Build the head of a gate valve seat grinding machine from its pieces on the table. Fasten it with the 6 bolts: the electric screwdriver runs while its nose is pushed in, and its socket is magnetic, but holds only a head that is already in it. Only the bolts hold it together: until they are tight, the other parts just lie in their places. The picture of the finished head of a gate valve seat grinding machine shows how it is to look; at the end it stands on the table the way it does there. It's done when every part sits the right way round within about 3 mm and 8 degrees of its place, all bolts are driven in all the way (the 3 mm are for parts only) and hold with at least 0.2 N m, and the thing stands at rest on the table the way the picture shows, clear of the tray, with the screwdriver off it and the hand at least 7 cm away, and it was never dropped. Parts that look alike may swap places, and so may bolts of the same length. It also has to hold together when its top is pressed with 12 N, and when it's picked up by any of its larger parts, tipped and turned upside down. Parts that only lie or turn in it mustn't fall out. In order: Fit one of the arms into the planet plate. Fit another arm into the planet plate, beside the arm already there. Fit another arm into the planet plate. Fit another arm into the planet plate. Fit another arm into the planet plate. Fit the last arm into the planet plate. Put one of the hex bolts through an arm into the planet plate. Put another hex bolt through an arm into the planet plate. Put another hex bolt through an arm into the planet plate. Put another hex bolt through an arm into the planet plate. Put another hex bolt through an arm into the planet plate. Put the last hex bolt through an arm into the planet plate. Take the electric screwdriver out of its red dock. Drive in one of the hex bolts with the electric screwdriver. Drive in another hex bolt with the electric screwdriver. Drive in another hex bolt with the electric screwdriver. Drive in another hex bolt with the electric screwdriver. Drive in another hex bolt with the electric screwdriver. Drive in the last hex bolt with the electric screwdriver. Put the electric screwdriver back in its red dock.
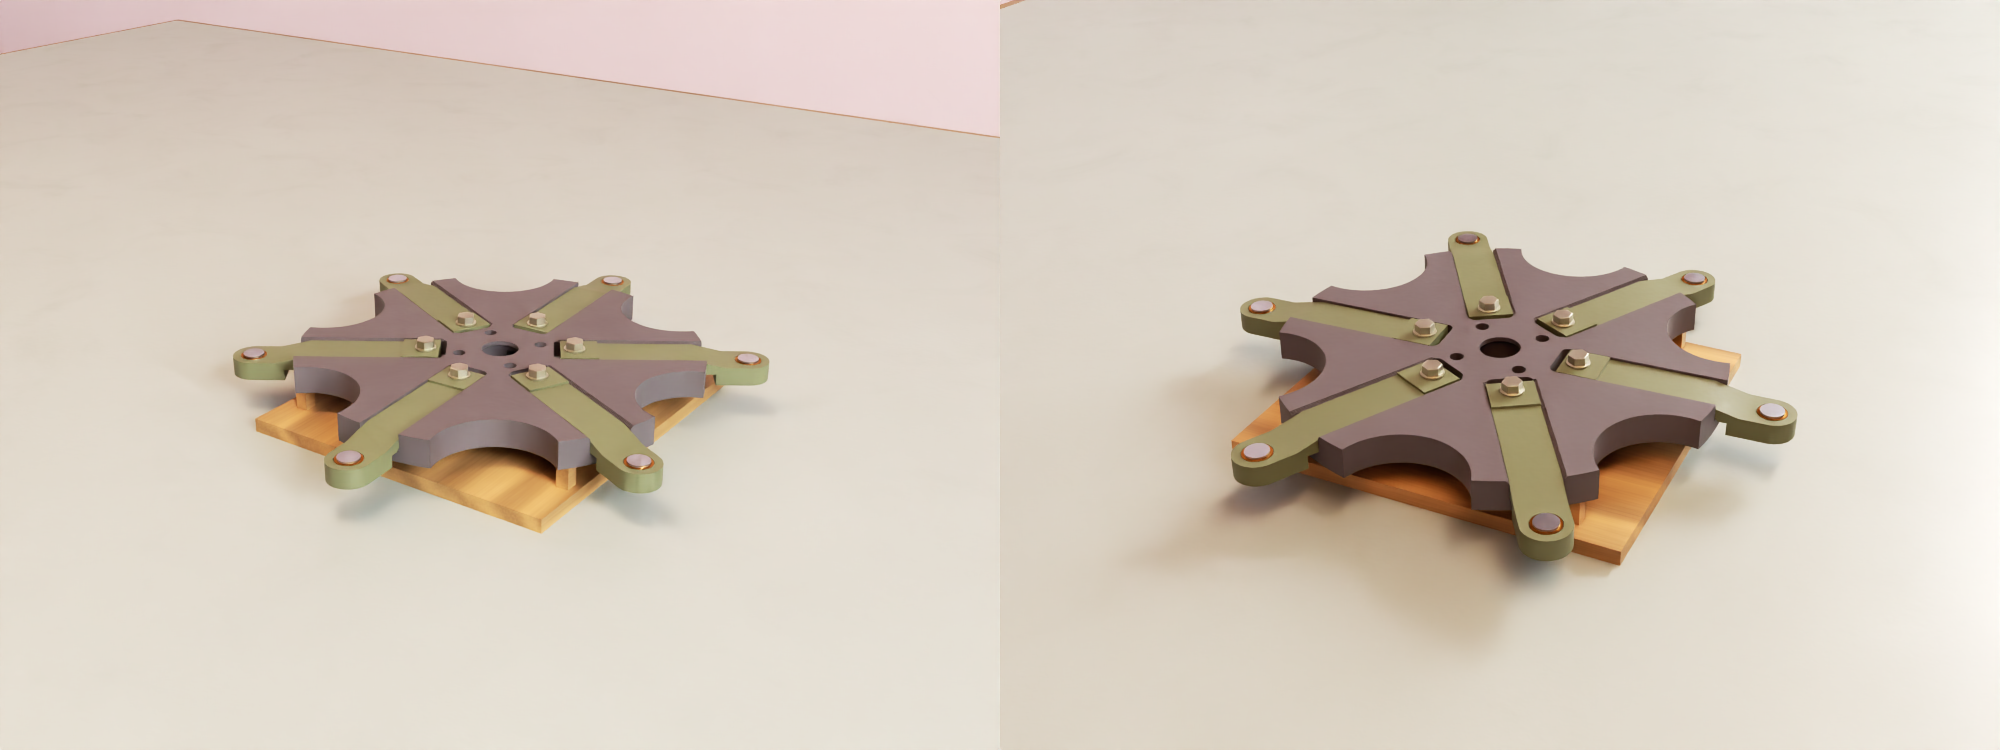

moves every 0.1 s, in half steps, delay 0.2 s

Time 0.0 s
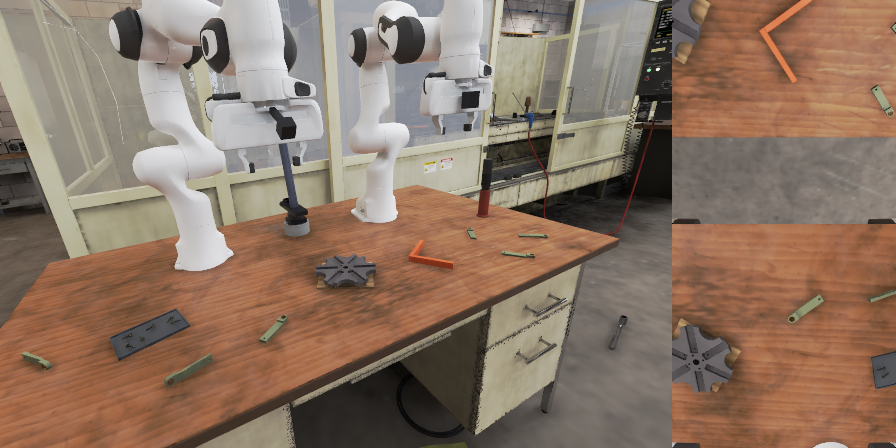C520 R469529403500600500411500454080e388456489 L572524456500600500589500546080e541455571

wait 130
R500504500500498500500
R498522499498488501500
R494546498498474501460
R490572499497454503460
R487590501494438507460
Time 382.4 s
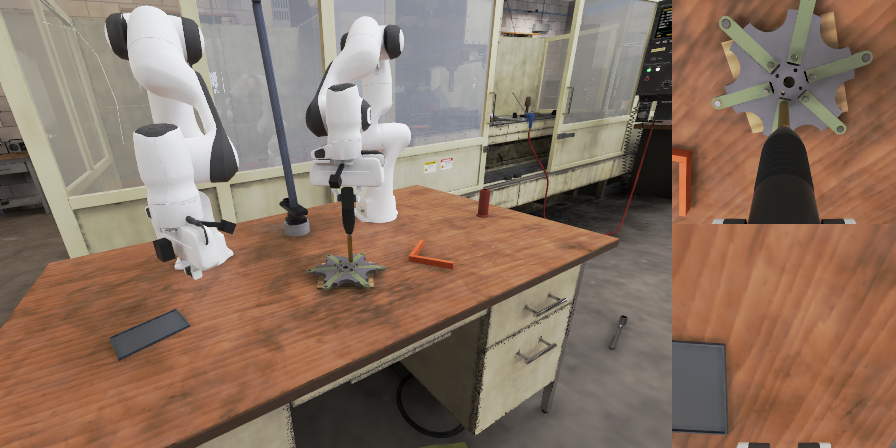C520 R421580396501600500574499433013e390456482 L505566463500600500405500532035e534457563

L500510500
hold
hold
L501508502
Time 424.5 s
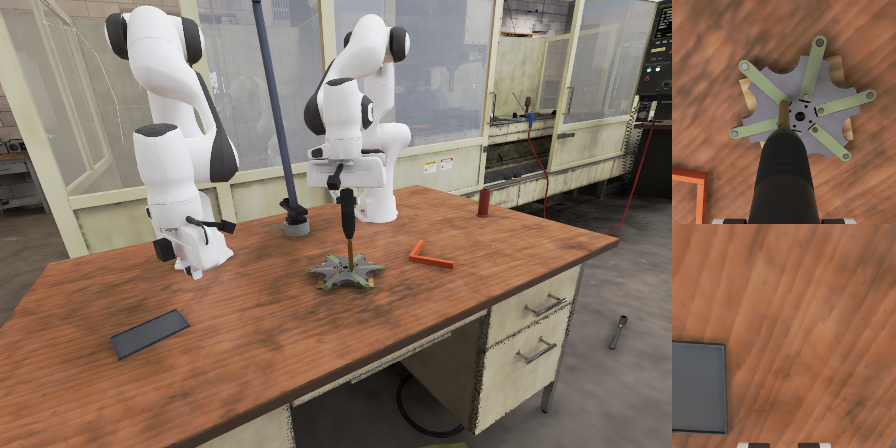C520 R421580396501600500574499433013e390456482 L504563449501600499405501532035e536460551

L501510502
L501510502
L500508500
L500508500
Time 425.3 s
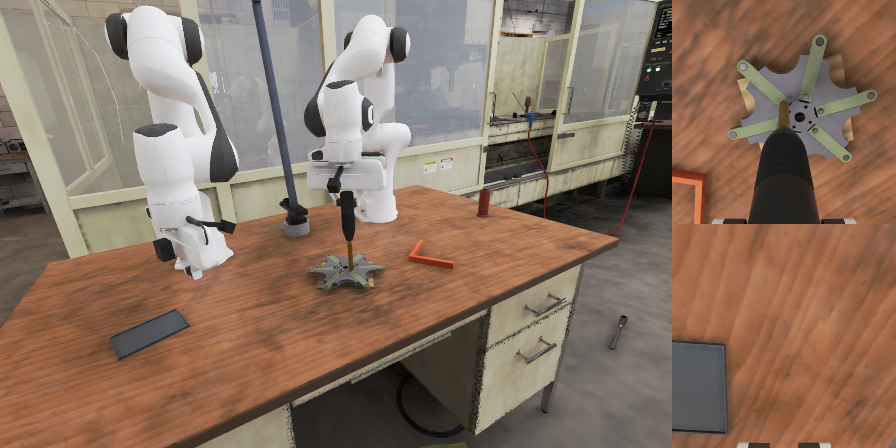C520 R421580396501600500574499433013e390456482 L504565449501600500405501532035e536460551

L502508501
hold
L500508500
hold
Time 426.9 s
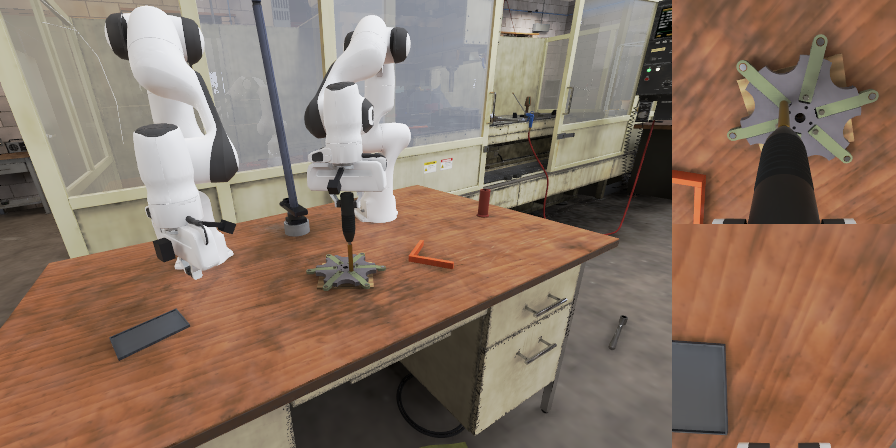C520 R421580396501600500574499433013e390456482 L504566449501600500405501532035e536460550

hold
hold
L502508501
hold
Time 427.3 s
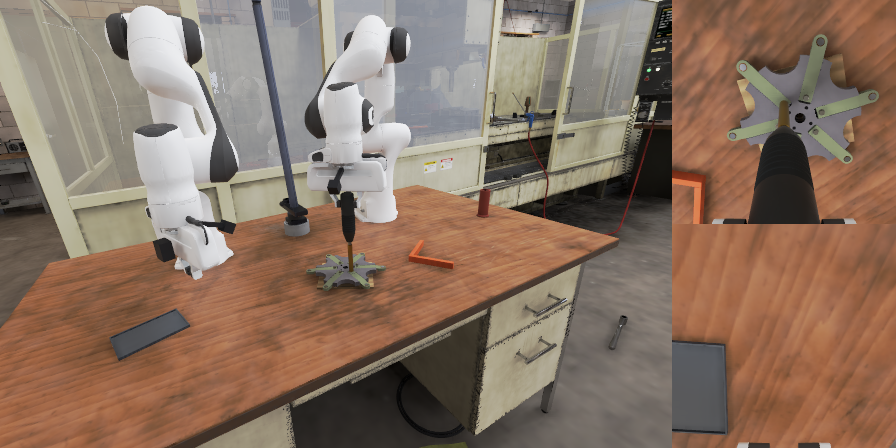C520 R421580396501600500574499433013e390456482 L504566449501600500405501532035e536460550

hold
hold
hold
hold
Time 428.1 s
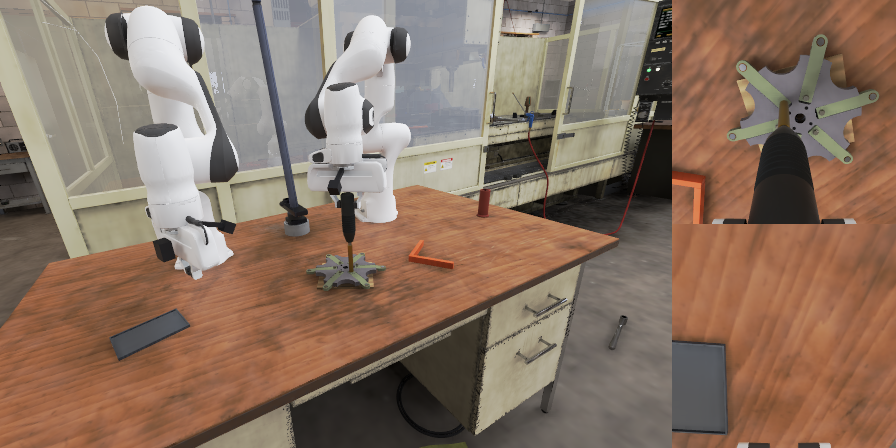C520 R421580396501600500574499433013e390456482 L504566449501600500405501532035e536460550

hold
hold
hold
hold
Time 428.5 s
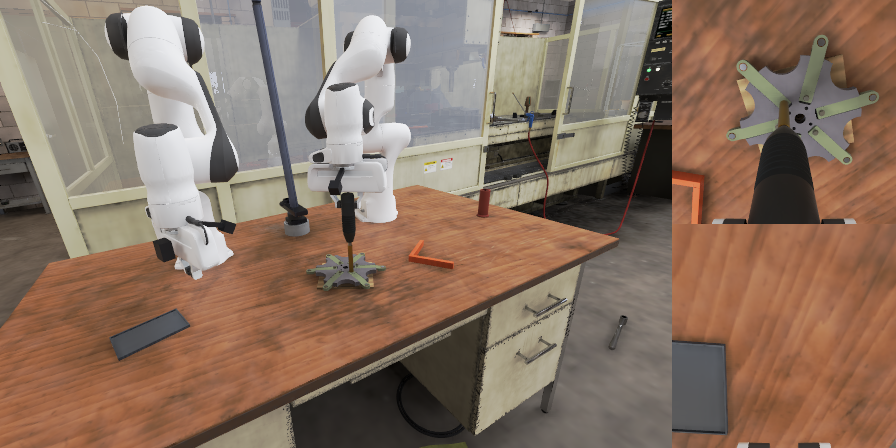C520 R421580396501600500574499433013e390456482 L504566449500600500405500531035e536460550

L500502500
L500484500
L505470505
L513470520
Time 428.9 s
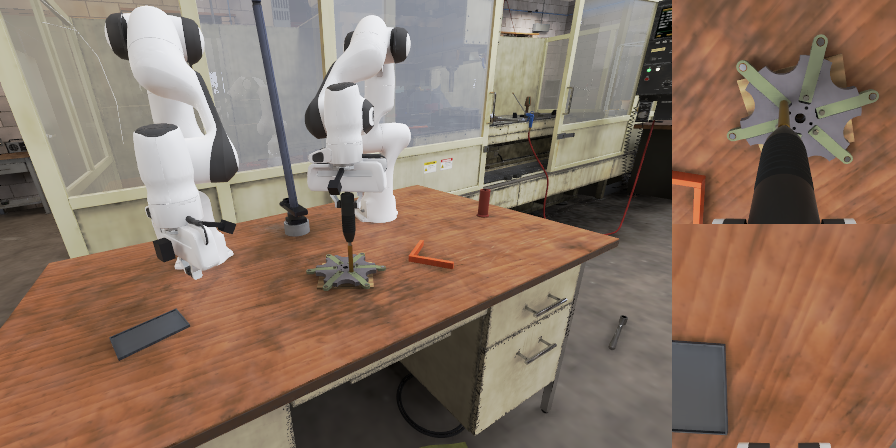C520 R421580396501600500574499433013e390456482 L504565449501600500405501532035e536460551

L520478534
L520490539
L516496531
L509502519
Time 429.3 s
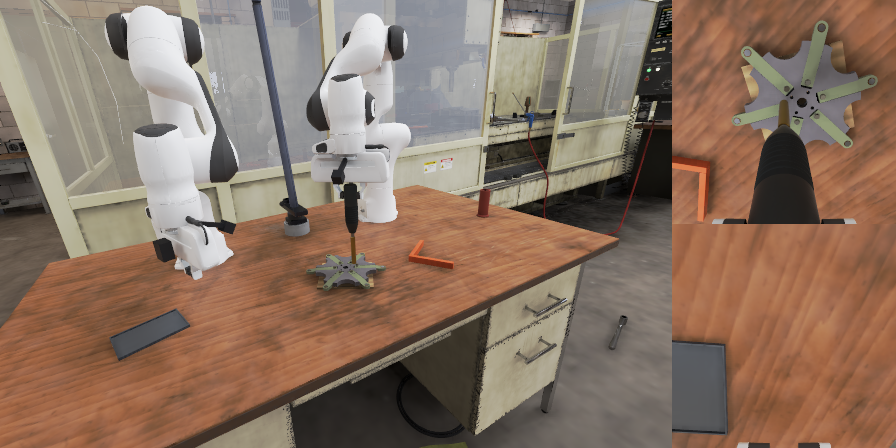C520 R421580396501600500574499433013e390457482 L508561455501600499405501532035e535457559

L504502507
L501502502
hold
hold
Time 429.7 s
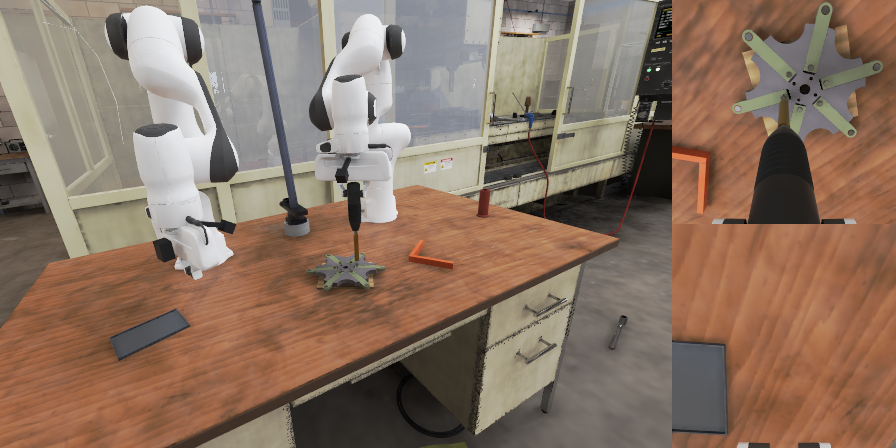C520 R421580396501600500574499433013e390456482 L509562458501600500405501532035e535457562

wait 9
L499498498
L498500493
L496500491
L498500491
L499500496
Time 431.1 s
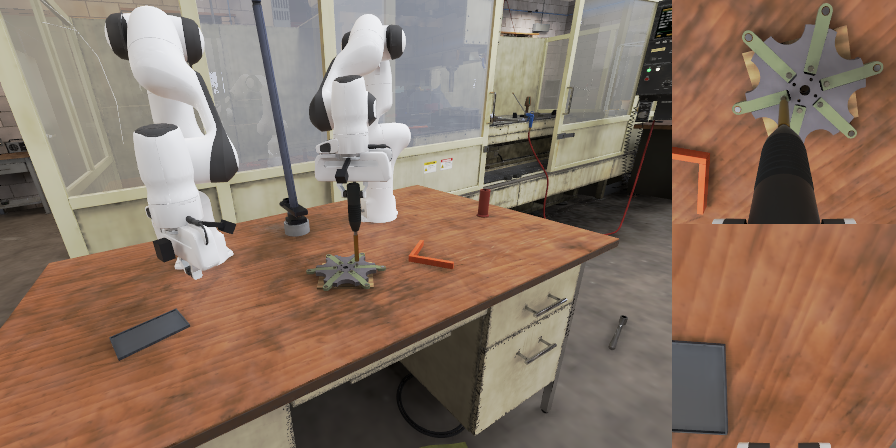C520 R421580396501600500574499433013e390456482 L509562457501600500405501532035e535457560

L501502498
L500504500
hold
L499502502
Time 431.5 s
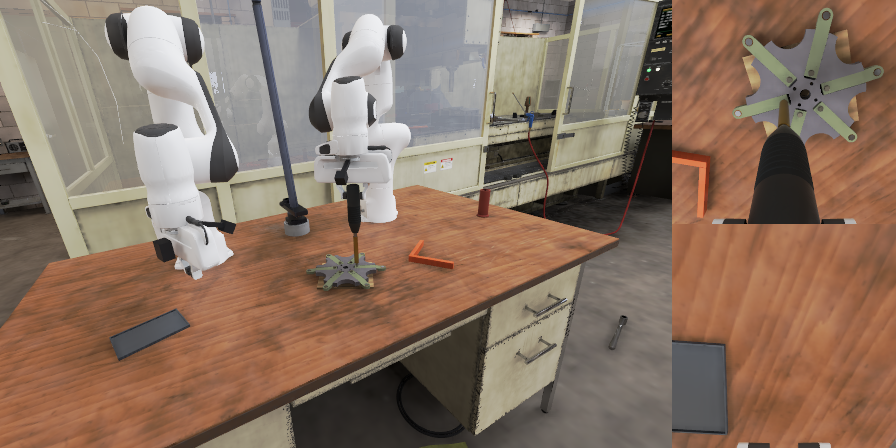C520 R421580396501600500574499433013e390456482 L508563456501600499405501532035e535458559

L500502500
L500504500
L500504500
L499506502
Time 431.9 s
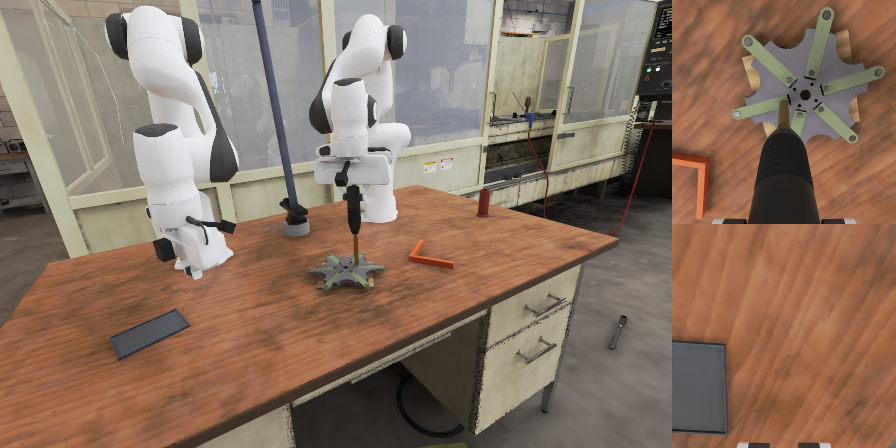C520 R421580396501600500574499433013e390456482 L508563456501600499405501532035e535458559

L499508502
L499510502
L498510499
L498510499
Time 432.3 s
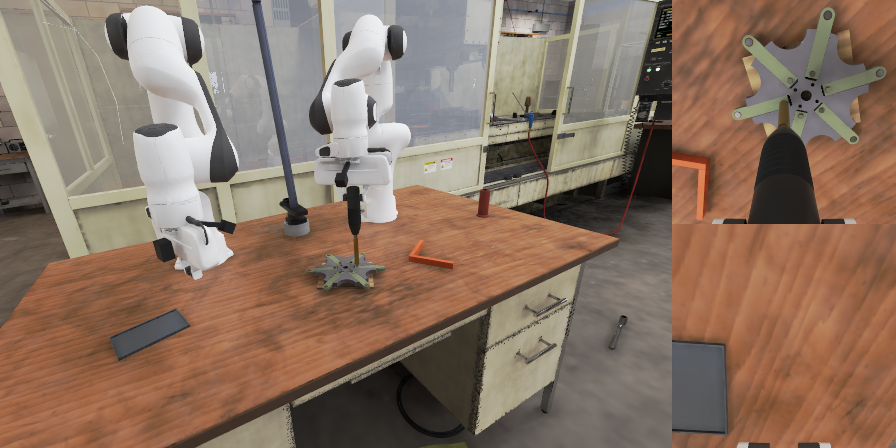C520 R421580396501600500574499433013e390456482 L508564456501600499405501532035e535458558

L500508500
L500506500
L500508500
hold
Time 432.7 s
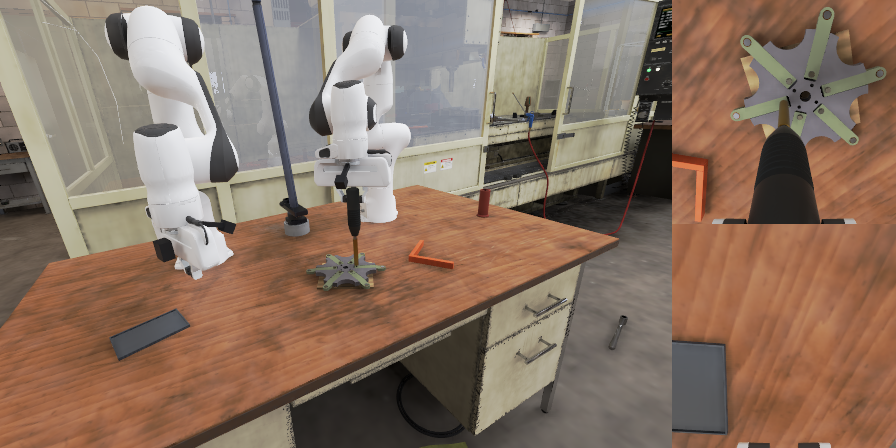C520 R421580396501600500574499433013e390456482 L508565456501600500405501532035e535458558

hold
L499508502
hold
L502508501
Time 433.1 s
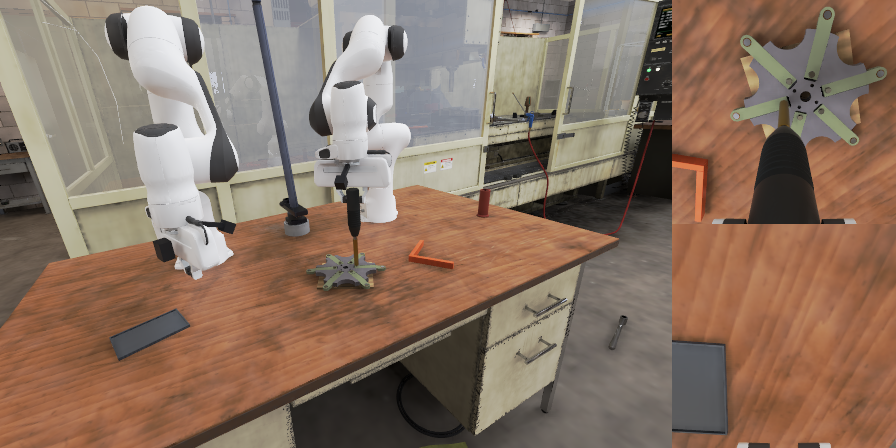C520 R421580396501600500574499433013e390456482 L508565456501600500405501532035e535458557

hold
hold
L499508502
hold
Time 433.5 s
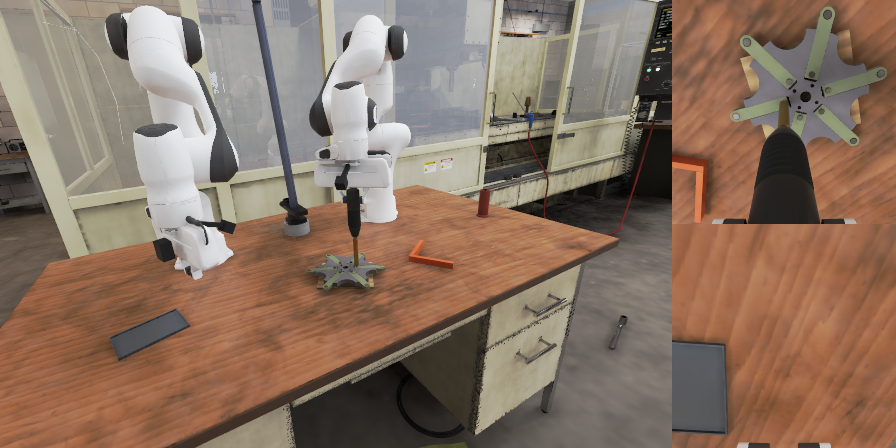C520 R421580396501600500574499433013e390456482 L508565456501600500405501532035e536458557

hold
hold
L500508500
hold
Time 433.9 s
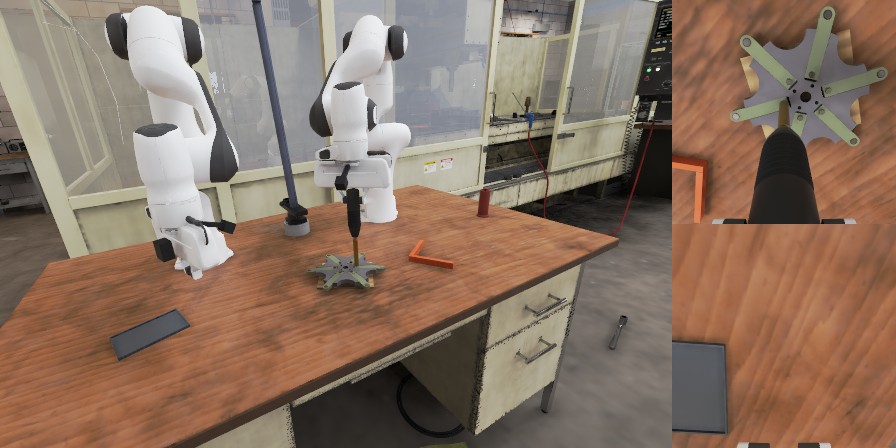C520 R421580396501600500574499433013e390456482 L508565456501600500405501532035e535458557

hold
hold
L501508502
hold
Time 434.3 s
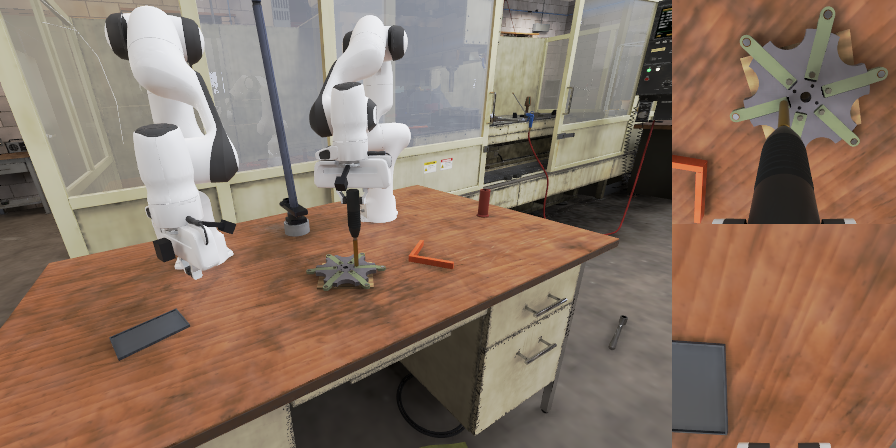C520 R421580396501600500574499433013e390456482 L508566456501600500405501532035e536458557

hold
L500508500
hold
hold
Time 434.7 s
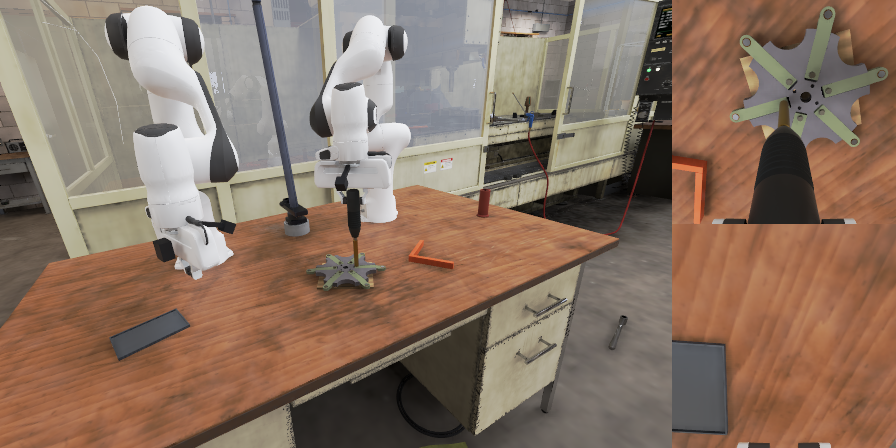C520 R421580396501600500574499433013e390456482 L508566456501600500405501532035e536458557

hold
hold
hold
hold
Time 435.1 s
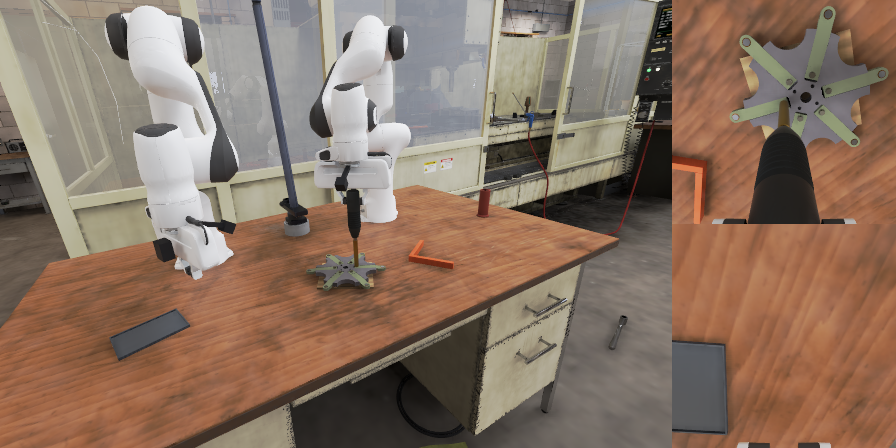C520 R421580396501600500574499433013e390456482 L508566456501600500405501532035e536458557

hold
hold
hold
hold
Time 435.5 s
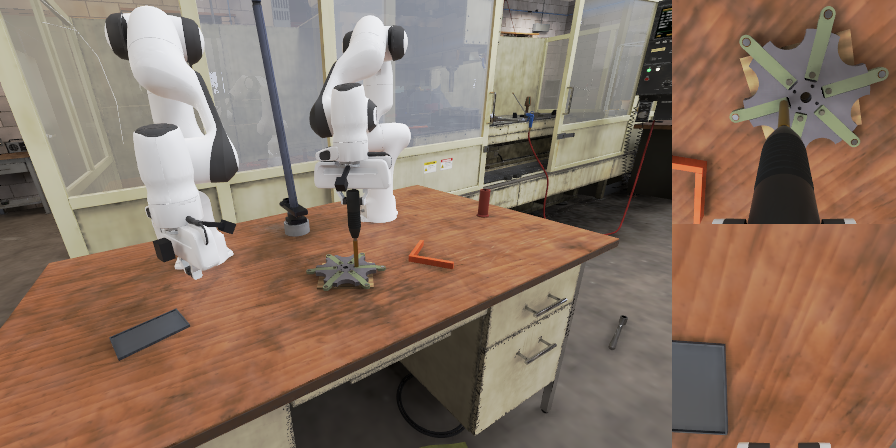C520 R421580396501600500574499433013e390456482 L508566456501600500405501532035e536458557

hold
hold
hold
hold
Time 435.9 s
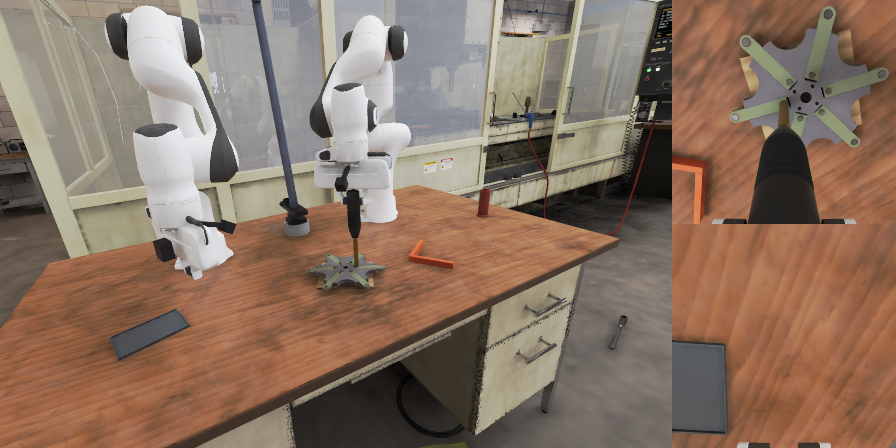C520 R421580396501600500574499433013e390456482 L508566456501600500405501532035e536458557

hold
hold
hold
hold
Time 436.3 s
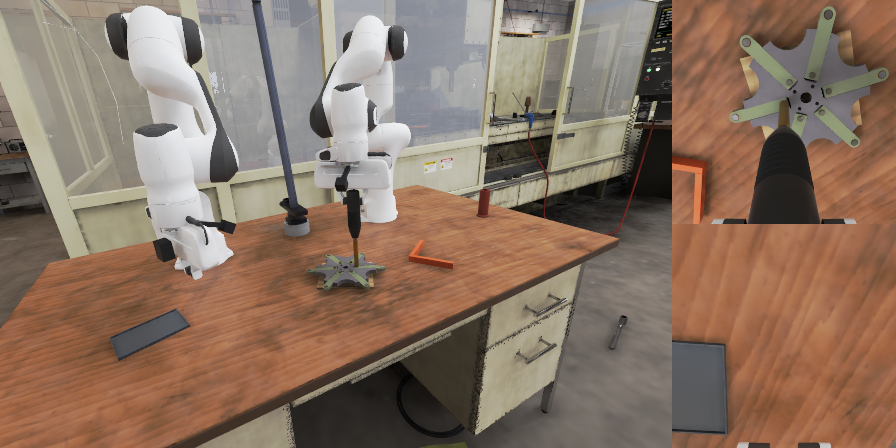C520 R421580396501600500574499433013e390456482 L508566456501600500405501532036e536458557

hold
hold
hold
hold
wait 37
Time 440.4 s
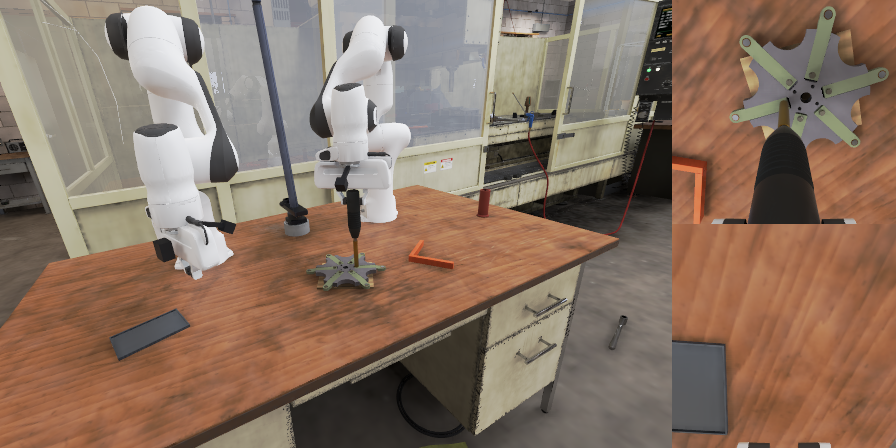C520 R421580396501600500574499433013e390456482 L508566456501600500405501532036e536458557

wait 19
L499504502
L499486502
L504464501500498500500
L524440503500484500500
L549426503500466500500
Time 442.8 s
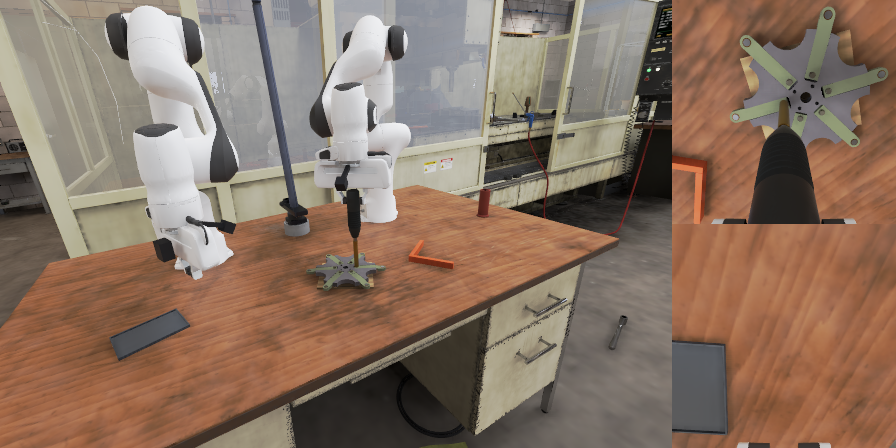C520 R421580396501600500574499433013e390456482 L508564457501600499405501532036e535458559

L573432506500450500500
L590446510500440500500
L602456516500432500500
L602460520500428500500
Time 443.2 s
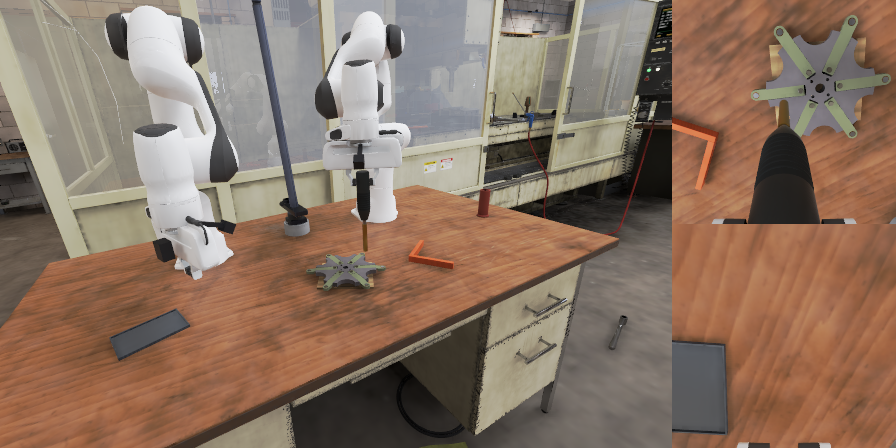C520 R421580396501600500574499433013e390457482 L520551458501600500400501504036e535456569

L600466521500426500500
L595470524500424500500
L591472529500422500500
L587472530501424498500
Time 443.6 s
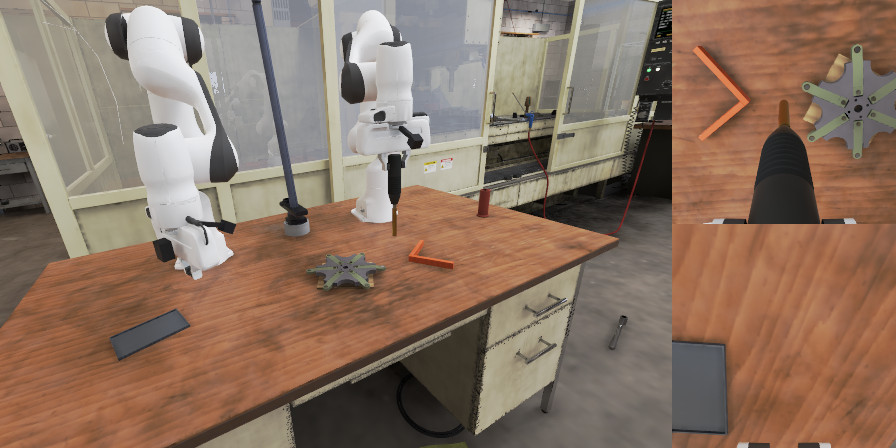C520 R421580396501600500574499433013e390457482 L541544462500600500413500451036e534455577

L584474534501424498500
L582478535500424500500
L579476536500424500500
L575476537500424500500e482504512
